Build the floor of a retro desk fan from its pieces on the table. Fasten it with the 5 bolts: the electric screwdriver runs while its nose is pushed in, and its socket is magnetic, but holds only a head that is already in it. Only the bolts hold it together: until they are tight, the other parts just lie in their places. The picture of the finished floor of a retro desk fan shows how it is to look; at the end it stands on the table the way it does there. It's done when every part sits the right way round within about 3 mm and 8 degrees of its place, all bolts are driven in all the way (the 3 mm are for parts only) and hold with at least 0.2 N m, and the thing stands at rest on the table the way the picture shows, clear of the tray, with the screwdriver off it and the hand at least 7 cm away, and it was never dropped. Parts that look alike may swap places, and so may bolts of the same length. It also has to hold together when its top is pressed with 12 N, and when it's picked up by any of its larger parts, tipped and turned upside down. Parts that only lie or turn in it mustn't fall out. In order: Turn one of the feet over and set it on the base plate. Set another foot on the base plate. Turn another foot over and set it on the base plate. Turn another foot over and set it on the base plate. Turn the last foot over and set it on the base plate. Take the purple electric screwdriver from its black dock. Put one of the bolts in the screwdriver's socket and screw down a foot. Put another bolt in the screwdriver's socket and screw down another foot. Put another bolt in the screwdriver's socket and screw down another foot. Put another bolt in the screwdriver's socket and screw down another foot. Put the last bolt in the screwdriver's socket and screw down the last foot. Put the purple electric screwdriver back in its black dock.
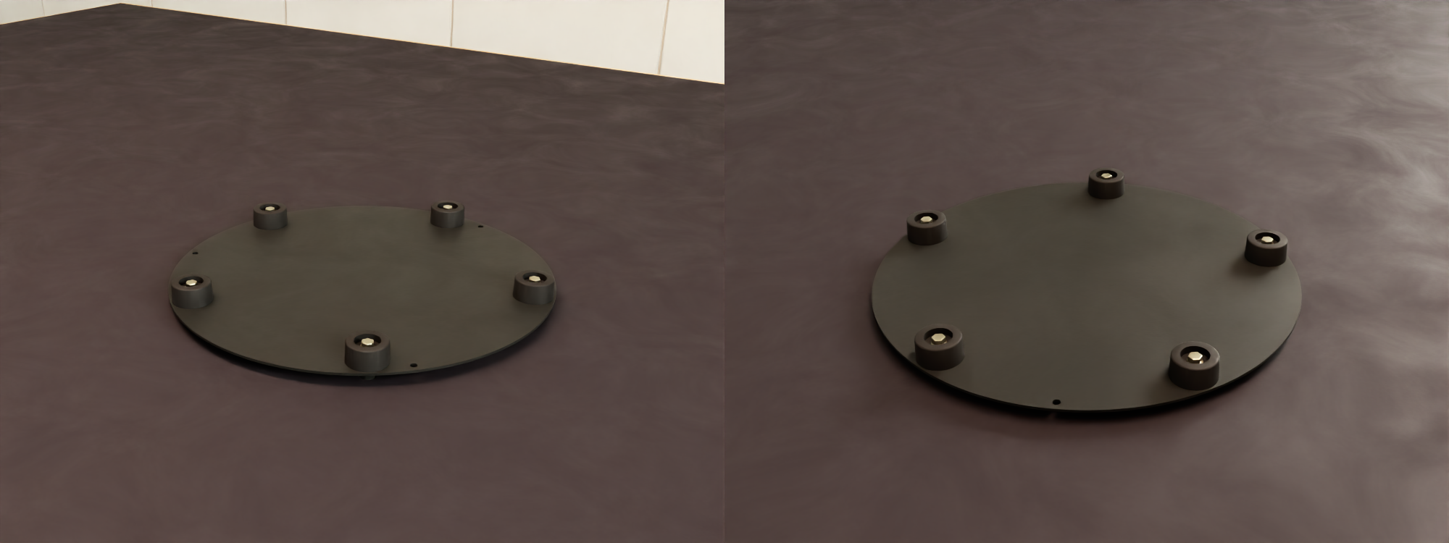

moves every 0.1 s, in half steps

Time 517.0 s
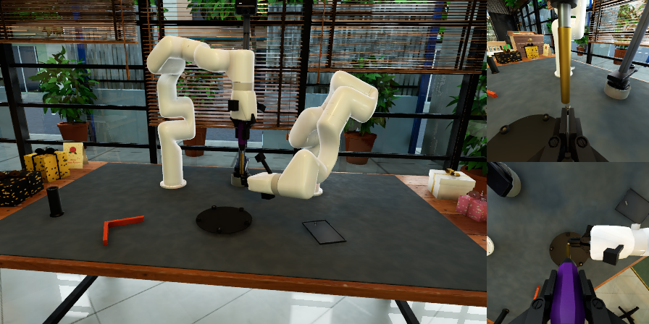C515 R500547517500600501566500424029e423484590 L503591515432519570572500570002e596503527

R504510501 L500498500
R501504498500514500500
R500502500500530500500
R498502499500536500500
R497502500500538500500
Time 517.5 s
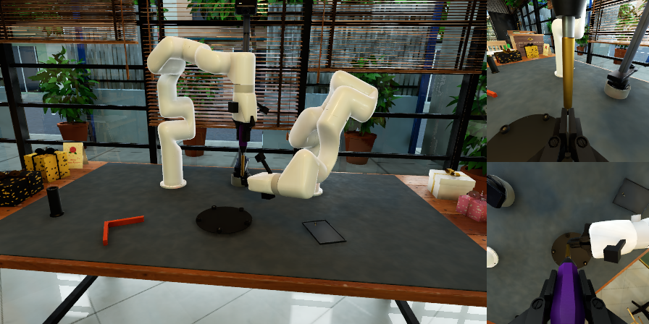C515 R501549518500600500551500414029e423484590 L503591515432519570572500570002e596503527

R497502500500540500500
R499502502500538500500
R500502500500538500500
R500502500500540500500
R500502500500540500500
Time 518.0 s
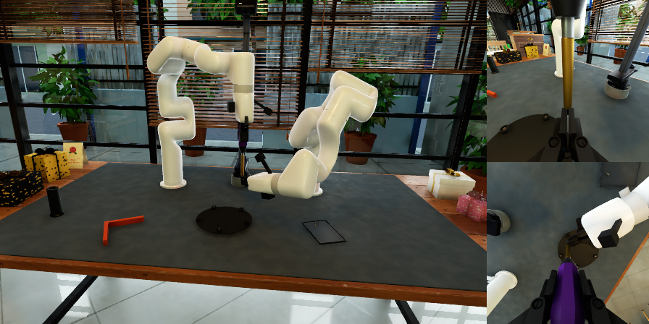C515 R501549518501600501516500401029e423484590 L503591515432519570572500570002e596503527

R502502501500538500500
R500500500500538500500
R500498500500538500500
R500498500500538500500
R500498500500538500500
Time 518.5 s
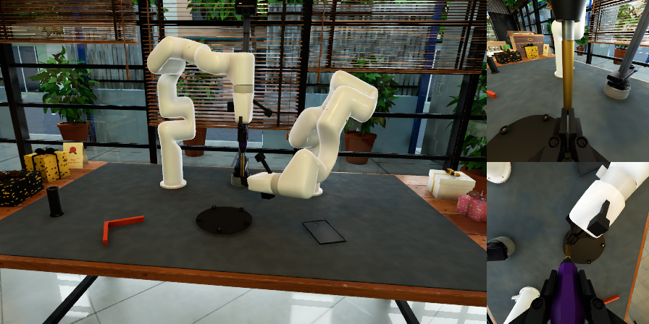C515 R501549518501600500479500402029e423484591 L503590515432519571572500570002e596503527

R501498498500538500500
R501498498500538500500
R500500500500516500500
R500500500500488500500
R500500500500476500500
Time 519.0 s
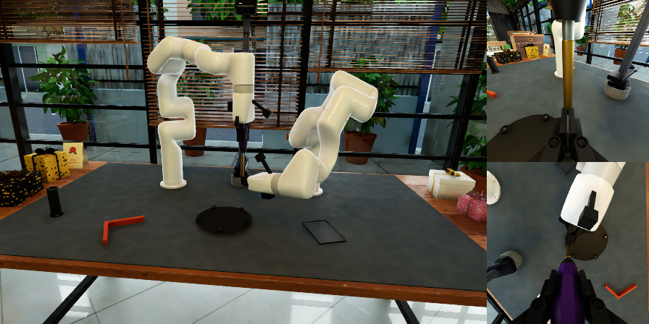C515 R501549518500600500461500408029e423484591 L503590515432519570572500570002e596503527

R500500500500474500500
R500498500500482500500
R500498500500492500500
hold
hold
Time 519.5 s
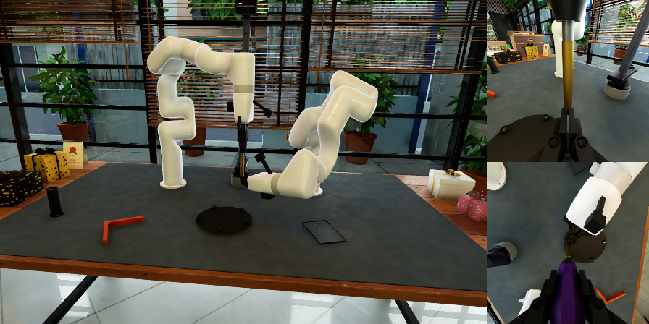C515 R501549518500600500474500403029e423484591 L503590515432519570572500570002e596503527

hold
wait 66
L500502500500500500514
L500502500500500500506
hold
hold
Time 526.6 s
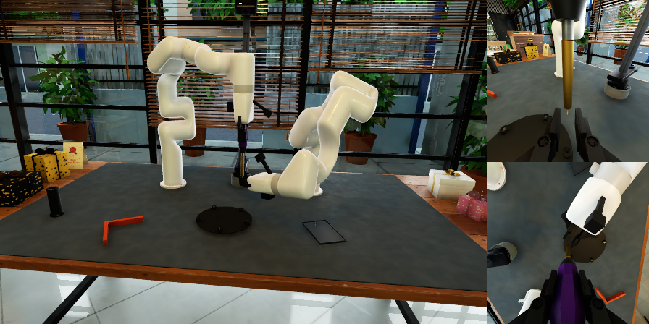C515 R501549518500600500474500403029e423484591 L503591515432519570572500570018e596503527

hold
hold
hold
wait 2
L508496491
L520494477
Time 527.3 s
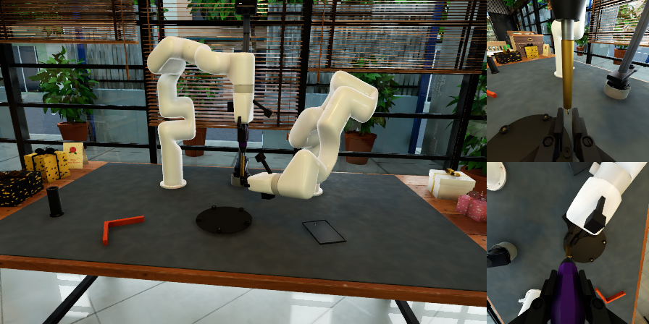C515 R501549518500600500474500403029e423484591 L503590515432519571572500569012e596503527

L513510466491504495500
R500500500 L492530467482510487500
R500512500 L472544468476516482500
R500532500 L466554466473516479500
R500558500 L458556469472518481500
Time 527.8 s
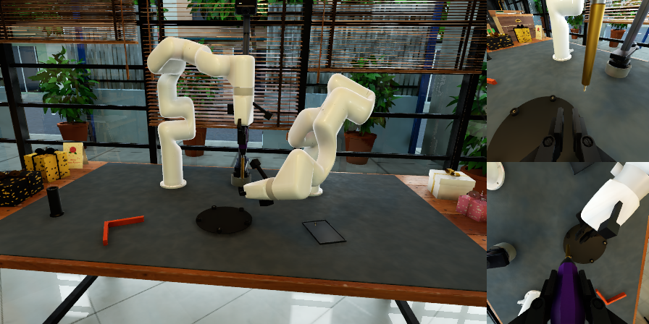C515 R501553518500600500474500403029e423484590 L501599505442538572578502562012e591507522

R497578500 L456556468473518479500
R496588502 L459554468474518481500
R496588502 L465548473476518482500
R499570502 L477544480483512486500
R499548502 L487536491491506492500
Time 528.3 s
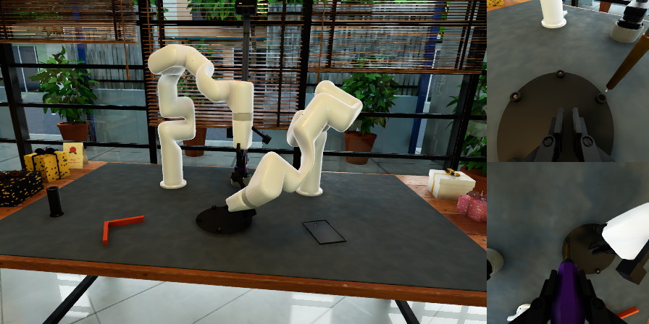C515 R500575518500600501474501403029e425485587 L491612498461560570587500549012e578513516

R503524500 L500530497
R502518501 L498516499
L499512504
L502508501
R500498500 L500506500
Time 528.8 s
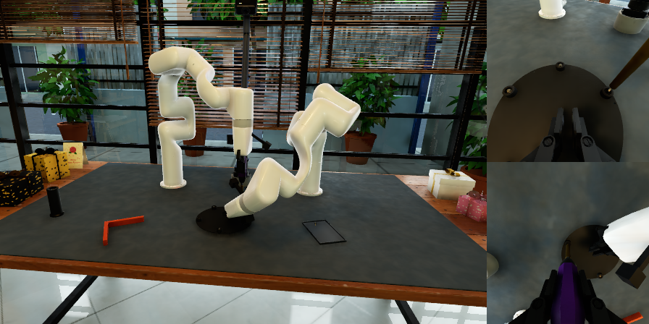C515 R501579518500600500474500403029e425485586 L491618498462562569587500548012e577516514

L500504500
L500504500
L500504500
L500506500
hold
L502508501
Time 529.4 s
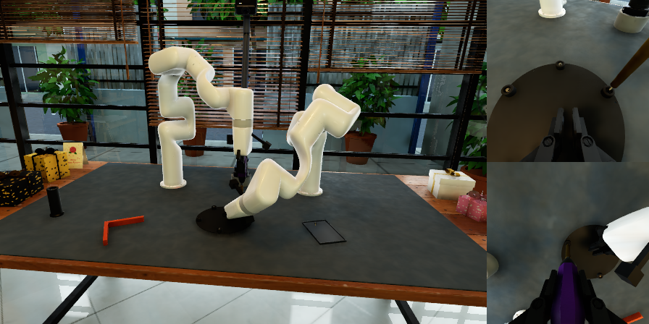C515 R500579518500600500474500403029e425485586 L491618498462562569588500548012e577516514

L502510501
hold
hold
hold
hold
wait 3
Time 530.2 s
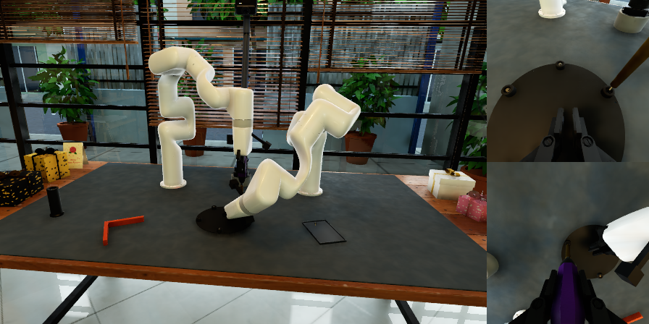C515 R500579518500600500474500403029e425485586 L491618498462561569588500548012e577516514

hold
hold
hold
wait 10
R500504500
R502510501
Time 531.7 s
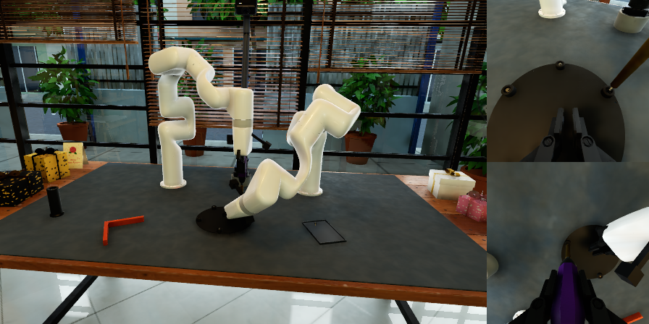C515 R501579518501600500474500403029e425485586 L491618498462561569588500548012e577516514

R500510503
R500506500
hold
R497500500
R500498500
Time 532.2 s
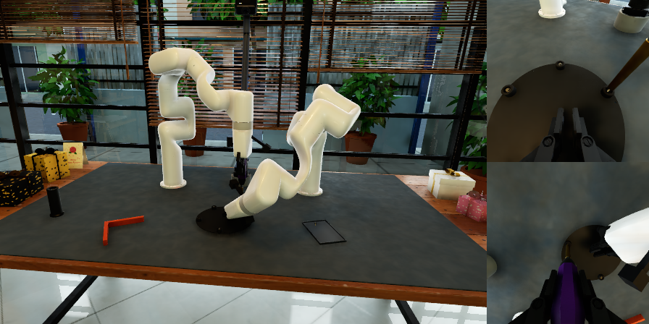C515 R500581518500600500474500403029e425485586 L491618498462561569588500548012e577516514

R503498497
R504498498
R503498503
R500498503
R497500503
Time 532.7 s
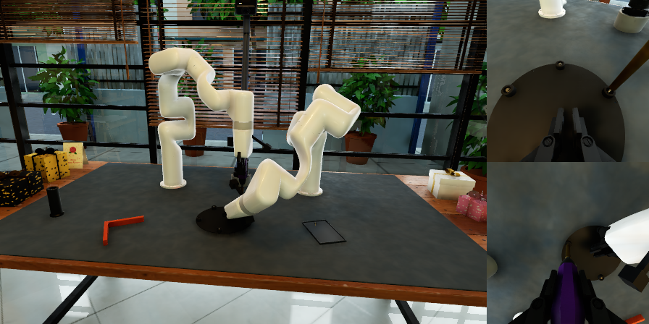C515 R501581518500600500474500403029e426485586 L491618498462561569588500548012e577516514

R496498499
R497498497
R500498497
R501502498
hold
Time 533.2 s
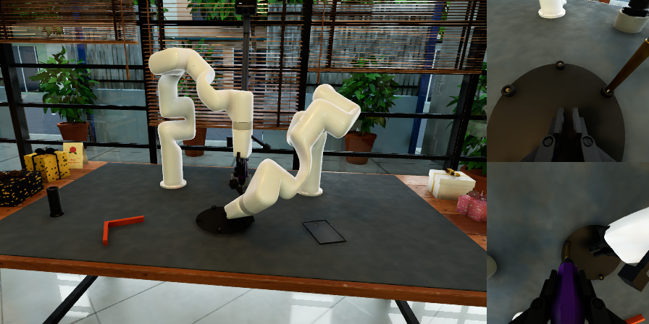C515 R500581518500600500474500403029e426485586 L491618498462561569588500548012e577516514

hold
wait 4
R499500502
R499504502
R502506501
R502504501
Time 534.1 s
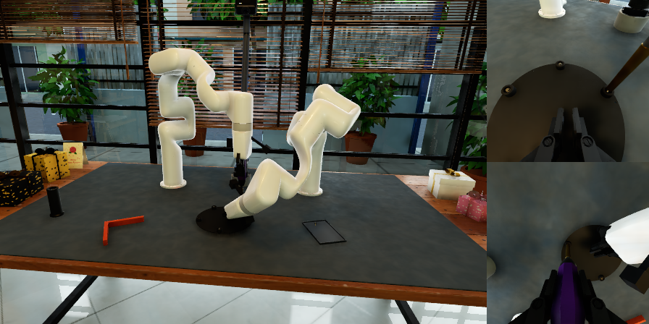C515 R500582518500600500474500403029e426485585 L491618498462561569588500548012e577516514

R500502500
hold
hold
R503498500
R502498501
R500498503
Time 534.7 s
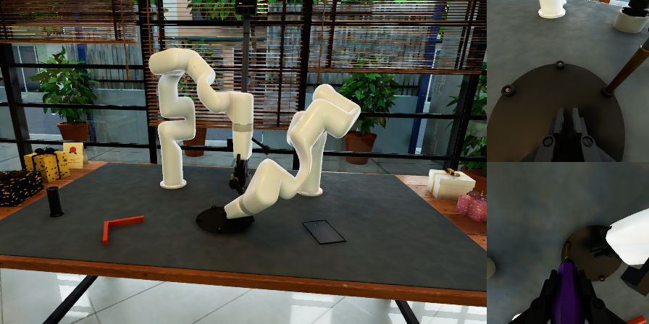C515 R500583518500600500474500403029e426485585 L491618498462561569588500548012e577516514

R499500502
R498500499
R500500497
hold
R501500498
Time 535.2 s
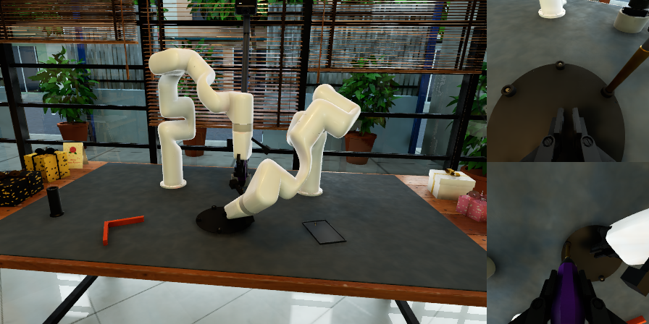C515 R500583518500600500474501403029e426485585 L491618498462561569588500548012e577516514

R502500501
hold
R500502500
hold
hold
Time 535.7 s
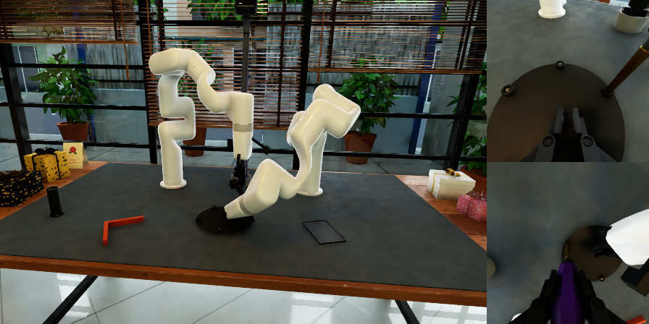C515 R500583518500600501474501403029e426485585 L491618498462561569588500548012e577516514

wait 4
R500506500
R500508500
hold
R499508502
R499510502
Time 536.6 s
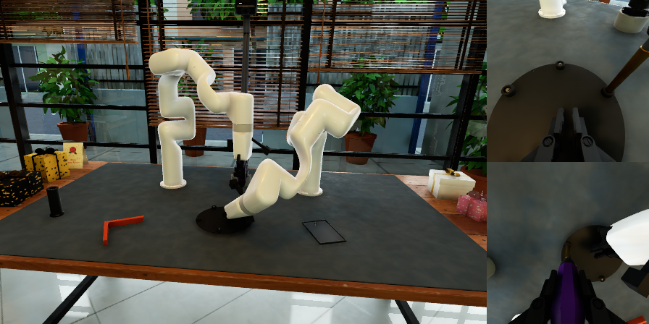C515 R500583518500600501474501403029e426485585 L491618498462561569588500548012e577516514

hold
hold
R500510500
hold
hold
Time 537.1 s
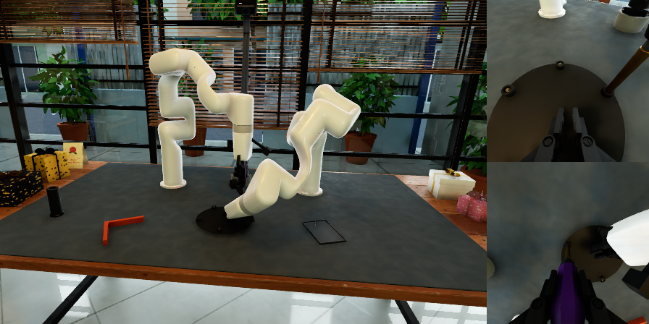C515 R501584518500600501474501403029e426485584 L491618498462561569588500548012e577516514

R499510502
hold
hold
hold
R499510502
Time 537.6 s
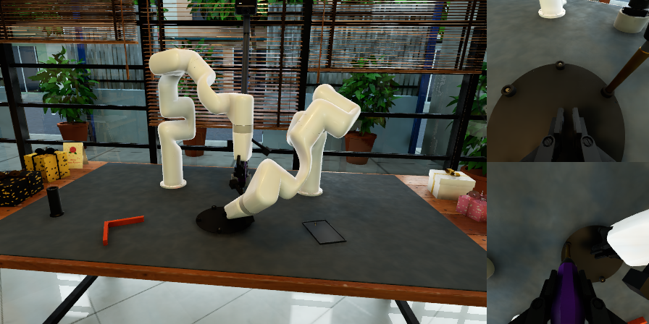C515 R501584518500600501474501403029e426485584 L491618498462561569588500548012e577516514

hold
hold
R500510500
hold
R499510502
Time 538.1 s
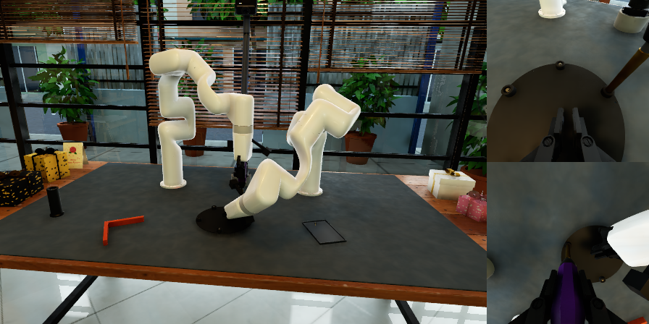C515 R501584518500600501474501403029e426485584 L491618498462561569588500548012e577516514

R499510502
hold
hold
hold
hold
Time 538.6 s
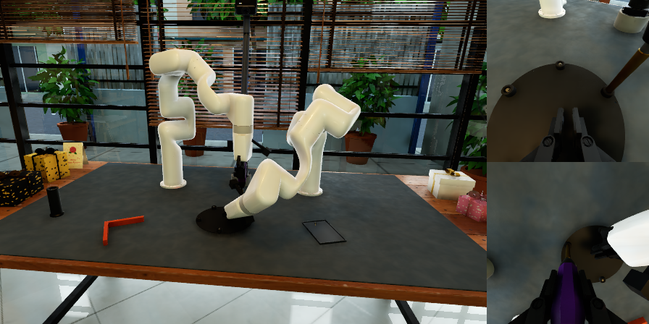C515 R501584518500600501474501403029e426485584 L491618498462561569588500548012e577516514

hold
hold
hold
R499510502
hold
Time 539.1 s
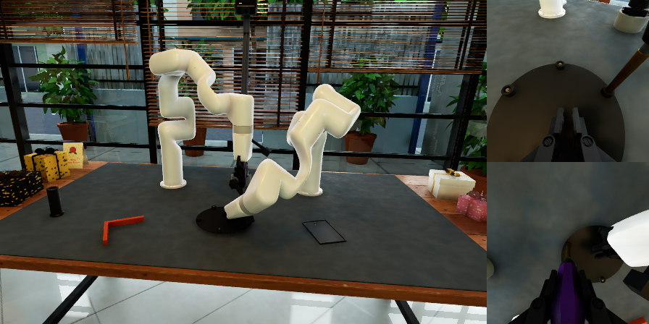C515 R501584518500600501474501403029e426485584 L491618498462561569588500548012e577516514

R499510502
hold
hold
R499510502
hold
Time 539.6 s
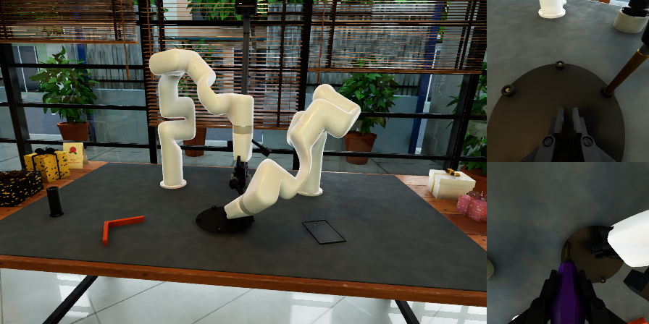C515 R501585518500600501474501403029e426485584 L491618498462561569588500548012e577516514

R499512502
hold
hold
hold
hold
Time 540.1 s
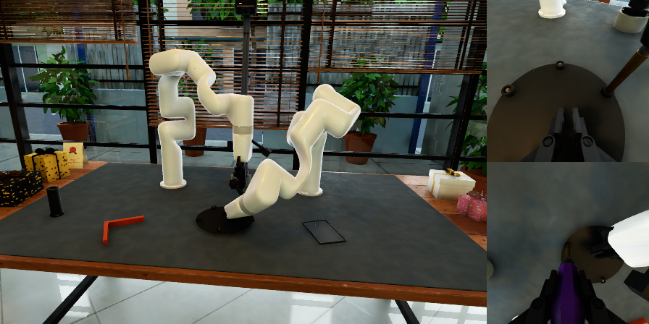C515 R501585518500600501474501403029e426485584 L491618498462561569588500548012e577516514

hold
hold
hold
R499510502
hold
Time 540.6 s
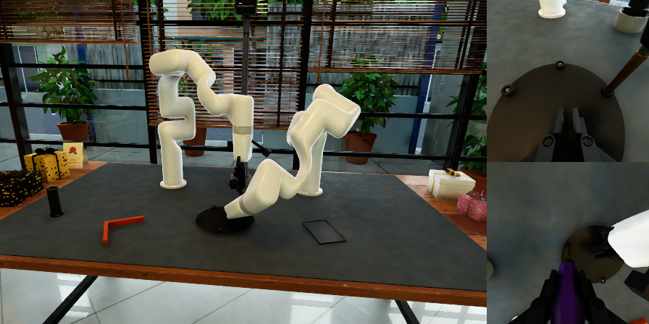C515 R501585518500600501474501403029e426485584 L491618498462561569588500548012e577516514

R499512502
hold
hold
hold
hold
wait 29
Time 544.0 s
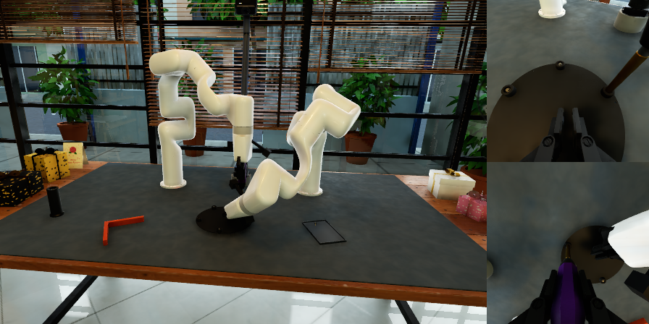C515 R501585518500600501474501403029e426485584 L491618498462561569588500548012e577516514

hold
hold
hold
hold
hold
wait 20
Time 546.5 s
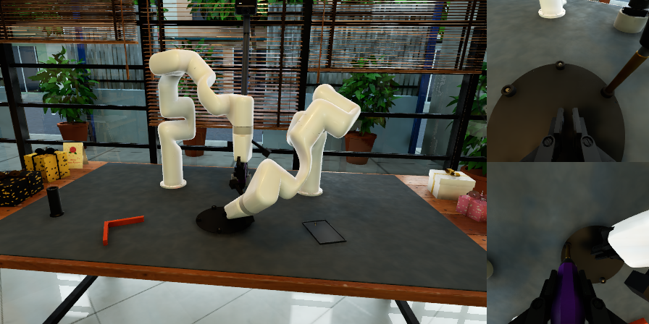C515 R501585518500600501474501403029e426485584 L491618498462561569588500548012e577516514

hold
hold
hold
hold
hold
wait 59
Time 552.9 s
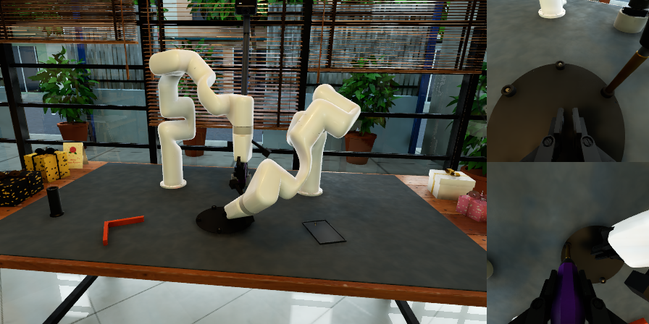C515 R501585518500600501474500403029e426485584 L491618498462561569588500548012e577516514

hold
hold
hold
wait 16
R499502502
R497486500
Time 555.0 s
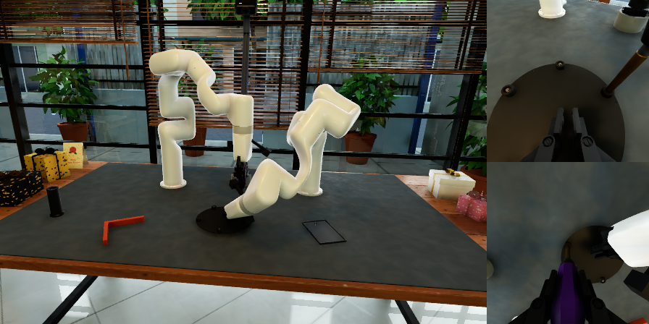C515 R501584518500600500474500403029e426485584 L491618498462561569588500548012e577516514

R500464497500496500500
R505440491500490500500
R515430479500482500500
R519442469500472500500
R523458464500466500500 L501500498
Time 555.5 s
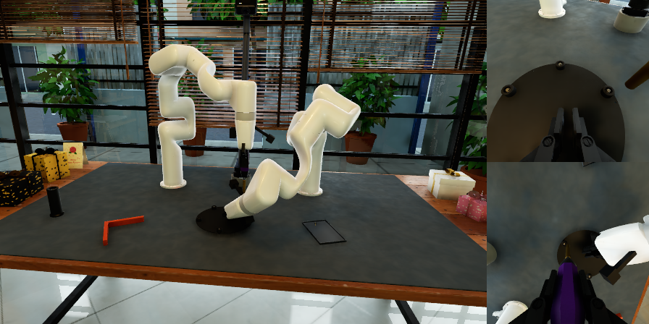C515 R503572514500600500488500401029e426485584 L491618498462561569588500548012e577516514

R527460462500464500500 L504484495
R530460462500464500500 L510460482502492491497
R527462462500464500500 L516442463505480478500
R527464462498464499500 L523436451510468467500
R526464464498464499500 L528438445514460459500
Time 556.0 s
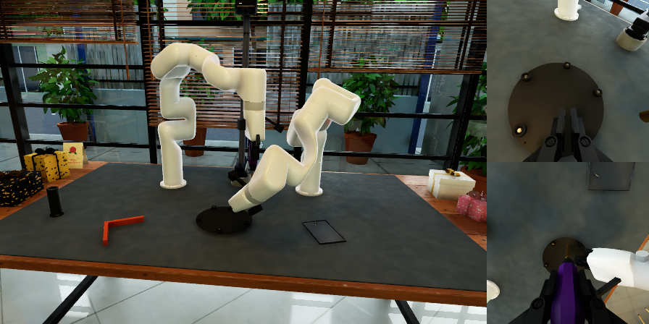C515 R510561503500600500525500403029e431488575 L495606489461565565575481563008e577510518

R527462465500464500500 L527440447514458456500
R527460462500464500500 L527442447515456455500
R528460464500464500500 L528446452515454455500
R527464465500464500500 L528458461515454458500
R527468468500466500500 L526464467514452459500
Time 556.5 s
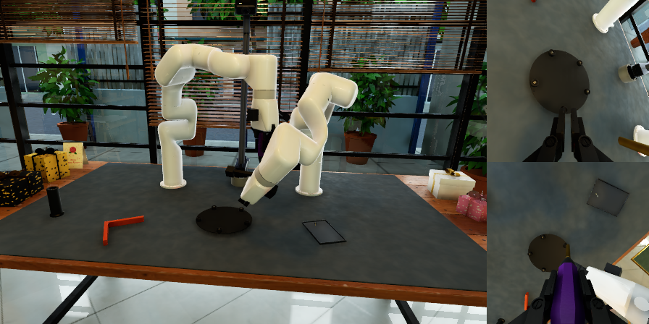C515 R518551493500600501557500418029e437493564 L503592476463572558528449581008e576504524

R523468470500472500500 L530470468515450461500
R518474476500476500500 L529474472514450462500
R511482481500484500500 L531480474514450462500
R506488487500490500500 L528482477513448464500
R505490491498494499500 L528486479514446462500
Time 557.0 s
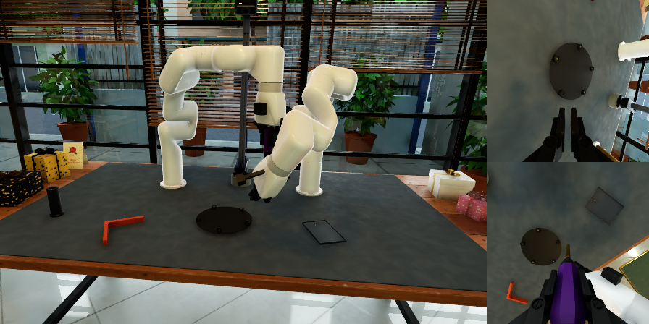C515 R521546488500600501570501428029e442499557 L511586469463578550468439572008e575500529

R504494495498496499500 L527486481513448464500
L527490484511448465500
L533492483510446464500
L529492488511446465500
L528494489511444465500
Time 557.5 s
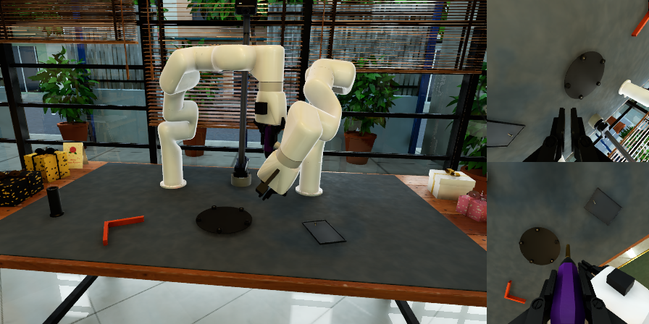C515 R521546488500600500571500429029e443499557 L519583465467585542420451536008e574497534

L532496490510444467500
L528494492510446469500
L531498492510442469500
L532500493511442472500
L531498495509442474500
